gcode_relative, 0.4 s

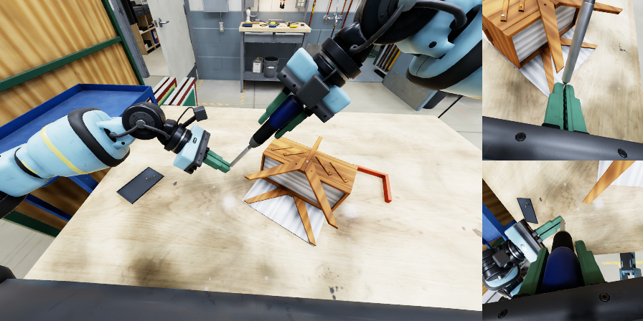R 470 -44 350, 1 56 -83, -32 -78 -54, 34. L 470 63 212, 0 -74 -68, -100 0 0, 2. Base. Head 3 48. Camera 195 4 544, 67 4 -74, 5 -100 0

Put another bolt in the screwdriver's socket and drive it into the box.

T1 G91 G1 X-0.6 Y-0.1 Z-0.5 A-1.9 B-13.4 C19.2 S24.3
T2 G91 G1 X0.0 Y0.0 Z0.0 A0.0 B0.0 C0.0 S0.0
